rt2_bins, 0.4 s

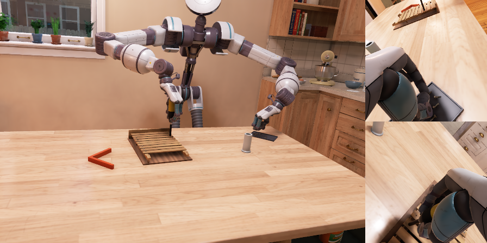R 695 -324 136, -9 -10 -99, 94 33 -12, 19, tips 21 39 153, 33 77 154, 9 80 153. L 642 225 32, -15 -11 -98, -35 94 -5, 0, tips 24 -50 133, 28 -65 135, 9 -55 88. Base. Camera 2050 -702 539, -91 30 -29, 29 96 8

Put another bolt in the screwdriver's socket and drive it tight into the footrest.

0 128 128 128 128 128 128 246 128 128 128 128 128 128 128 128 128 128 128 128 128 128 128 255 128 128 128 128 128 128 128 128 128 128 128 128
